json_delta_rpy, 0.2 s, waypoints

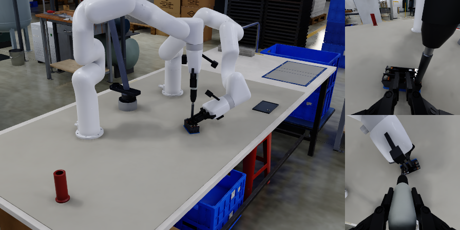R 390 26 230, 2 2 -100, 44 -90 0, 36. L 428 27 55, -47 -82 -33, -86 50 -1, 13. Camera 1234 -1352 788, -52 75 -41, 82 58 2

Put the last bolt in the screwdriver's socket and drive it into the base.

{"right": {"position": {"x": -0.2, "y": -0.5, "z": 7.9}, "rotation": {"roll": 0.1, "pitch": -0.1, "yaw": -0.1}, "grip": 0.00}, "left": {"position": {"x": -0.1, "y": 0.1, "z": -1.7}, "rotation": {"roll": 0.2, "pitch": 0.0, "yaw": 0.1}, "grip": 0.15}}
